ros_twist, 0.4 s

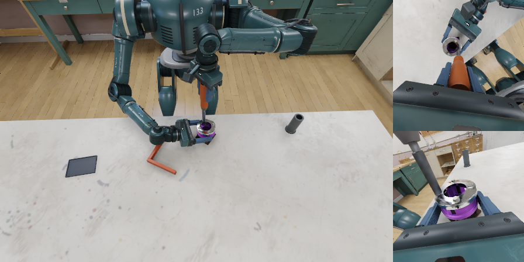R 424 86 47, -24 95 -22, 97 24 0, 80. L 394 78 231, 0 0 -100, -82 -58 1, 34. Base. Camera 882 43 724, -56 0 -83, 2 100 -1

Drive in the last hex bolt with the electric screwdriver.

right_twist: {linear: {x: 0.000, y: 0.000, z: 0.000}, angular: {x: 0.00, y: 0.00, z: 0.00}}
right_gripper: {position: 0.070}
left_twist: {linear: {x: 0.000, y: 0.000, z: 0.000}, angular: {x: 0.00, y: 0.00, z: 0.00}}
left_gripper: {position: 0.001}
cmd_vel: {linear: {x: 0.000, y: 0.000}, angular: {z: 0.000}}
